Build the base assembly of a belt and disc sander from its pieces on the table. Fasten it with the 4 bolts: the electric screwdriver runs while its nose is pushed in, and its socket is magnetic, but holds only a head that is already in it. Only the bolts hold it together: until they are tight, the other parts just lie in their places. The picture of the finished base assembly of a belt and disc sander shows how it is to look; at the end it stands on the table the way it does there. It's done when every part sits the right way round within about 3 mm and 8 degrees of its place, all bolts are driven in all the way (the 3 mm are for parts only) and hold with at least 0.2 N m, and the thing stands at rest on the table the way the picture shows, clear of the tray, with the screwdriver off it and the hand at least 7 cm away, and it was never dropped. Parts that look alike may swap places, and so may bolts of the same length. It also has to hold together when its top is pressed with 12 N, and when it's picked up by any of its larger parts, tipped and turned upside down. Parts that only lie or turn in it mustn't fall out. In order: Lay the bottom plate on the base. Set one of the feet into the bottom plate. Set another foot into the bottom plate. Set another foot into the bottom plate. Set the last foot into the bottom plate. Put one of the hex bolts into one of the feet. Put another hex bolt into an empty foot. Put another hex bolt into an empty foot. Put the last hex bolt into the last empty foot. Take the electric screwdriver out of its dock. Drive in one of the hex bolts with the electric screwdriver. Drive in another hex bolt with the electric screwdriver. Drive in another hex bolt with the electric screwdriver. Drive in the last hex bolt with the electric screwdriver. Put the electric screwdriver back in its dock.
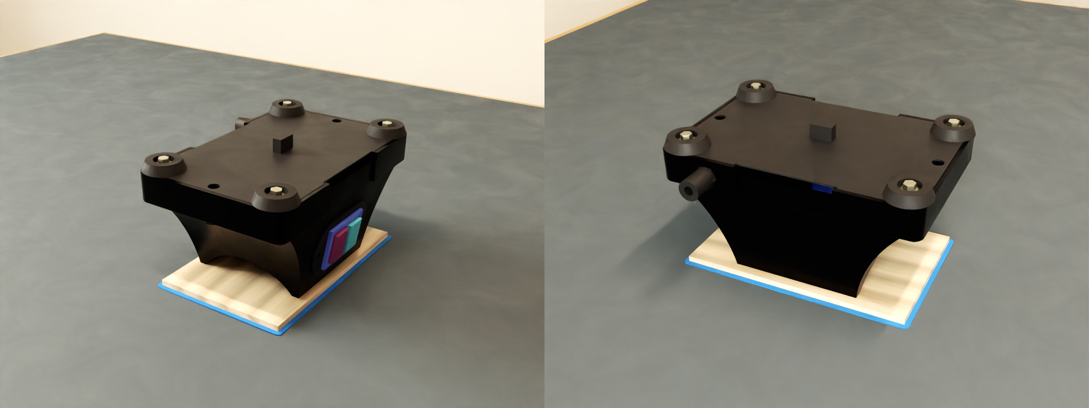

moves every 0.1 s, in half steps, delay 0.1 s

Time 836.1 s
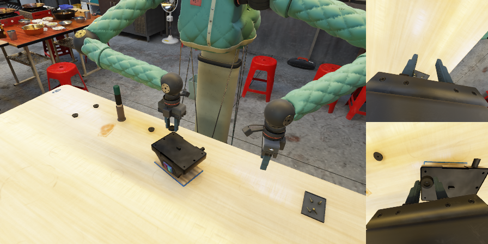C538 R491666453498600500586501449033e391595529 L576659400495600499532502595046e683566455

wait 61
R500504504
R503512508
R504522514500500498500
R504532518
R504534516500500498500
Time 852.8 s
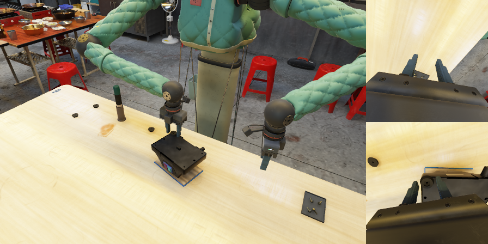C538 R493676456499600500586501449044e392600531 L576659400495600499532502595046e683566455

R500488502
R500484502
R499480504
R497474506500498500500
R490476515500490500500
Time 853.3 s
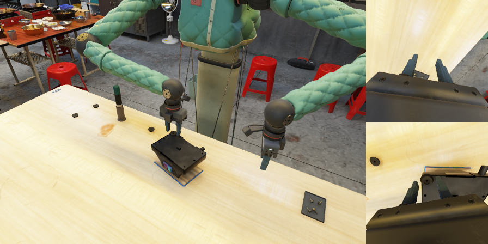C538 R492673456499600500586501449044e391599531 L576659400495600499532502595046e683566455

R479480527500482500505
R469490542500472500500
R461500555498462500504
R454512564500454500500
R446522567500450500500
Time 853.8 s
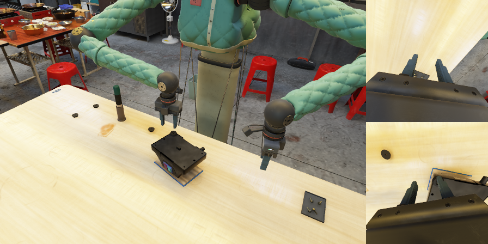C538 R486670465499600499595500468049e383593537 L576659400495600499532502595046e683566455

R446532567500452500500
R448536567500452500504
R448538565500450500500
R447540563500450500505
R455538558500456502500
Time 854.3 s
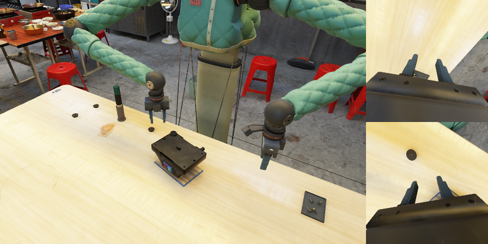C538 R472679483500600498599501516049e371588553 L576659400495600499532502595046e683566455

R462534551500462502500
R469526542500468500500
R479514529500480500500
R490506517500490500500
R497502508
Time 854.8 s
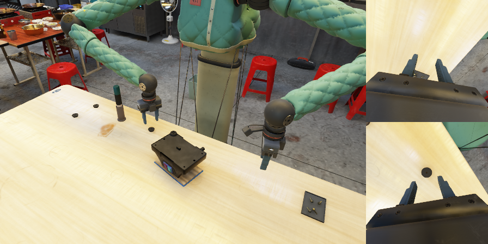C538 R463688495500600498588501547053e366585563 L576659400495600499532502595046e683566455

hold
hold
hold
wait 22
R500502502500500500503
R500512502
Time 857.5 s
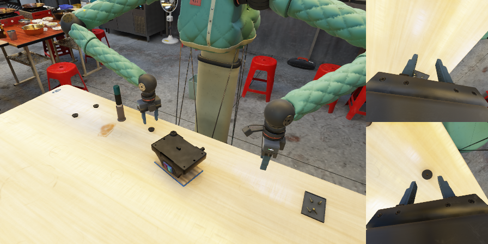C538 R463688496500600498587501549053e365585563 L576659400495600499532502595046e683566455

R500526502500500500491
R500542502
R500546502500500502490
R500540502
R500526500
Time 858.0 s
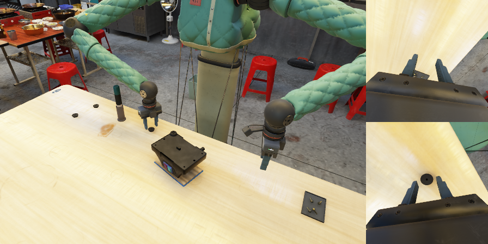C538 R463698495499600499587501549046e368590562 L576659400495600499532502595046e683566455

R500516502
R500506504
hold
hold
R498498502500500500481
hold
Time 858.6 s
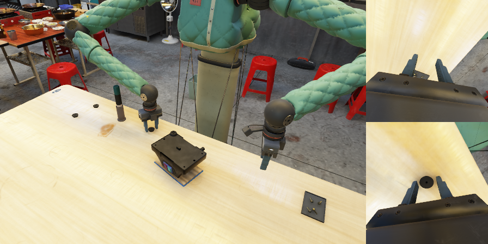C538 R463701495499600499587502549046e369592562 L576659400495600499532502595046e683566455

hold
hold
hold
hold
R500498502500500500493
R500498502500500500504
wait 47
L495494505498500502500
R500494502 L487488510499496508500
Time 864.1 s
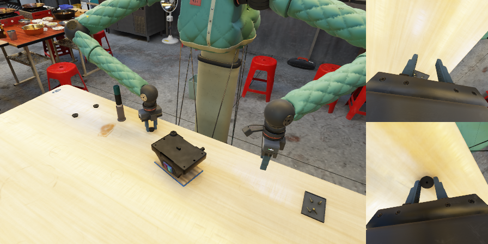C538 R463702495499600499587501549033e369592562 L576659400495600499532502595046e683566455

R500490504 L476480517502492516500
R499484504 L459468527503488528500
R498480502 L446456537507484537505
R500474502500500498500 L437446544510480545500
R504466498499502494500 L431444547512478549503
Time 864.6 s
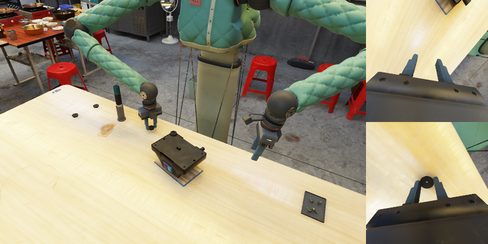C538 R463698495499600499587501549033e368591562 L566652407472596501521505598046e687563458

R511456489499508490500 L429438547515478553500
R517448478500514482500 L430436549517478552500
R522442467499518474500 L433434547519480552500
R529434460500522466500 L433432547521482552500
R537428455501526462500 L432428549521484552500
